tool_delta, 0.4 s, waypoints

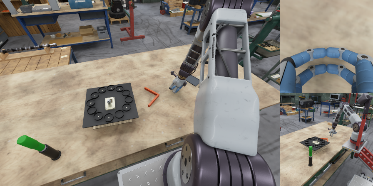R 270 676 640, -11 99 12, 77 1 64, 0, tips 18 -6 131, 18 6 131, -18 7 131, -18 -7 131. Base. Head -18 48. Camera 684, 0 74 67, 100 0 0

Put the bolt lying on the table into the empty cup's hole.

R496488495519493457500t500502499i500497498m500496498r500504498 B500500500 E501500
